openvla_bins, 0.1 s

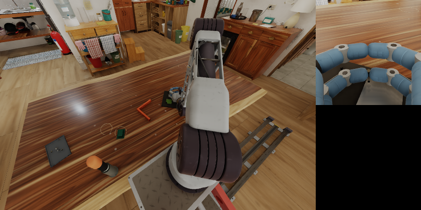R 132 -121 833, -15 -61 78, 99 -14 8, 0, tips 18 -7 130, 18 7 130, -18 9 130, -18 -9 130. Base. Head -34 50. Camera 1373, 0 -64 -77

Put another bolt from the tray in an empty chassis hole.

128 129 128 129 129 127 0 128 128 128 128 128 128 128 128 128 128 128 128 128 128 128 128 128
